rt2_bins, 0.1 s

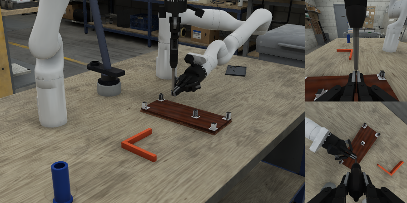R 340 -8 275, 1 0 -100, 59 -81 0, 28. L 340 16 88, 0 -96 -27, -100 0 0, 2. Camera 1074 -1027 571, -58 72 -38, 77 63 1

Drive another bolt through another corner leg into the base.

0 128 128 128 128 128 142 255 128 128 128 128 128 128 255
